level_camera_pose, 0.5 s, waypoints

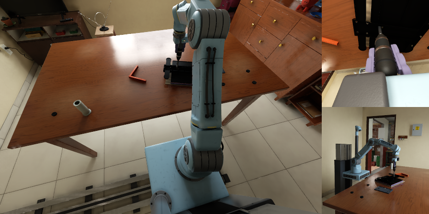R 102 442 702, 0 100 1, 97 0 24, 32. Base. Camera 624, 0 84 54, 100 0 0
R525611425500600501597500524032 B500500500

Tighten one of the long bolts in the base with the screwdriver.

R526612426500600501597500524000
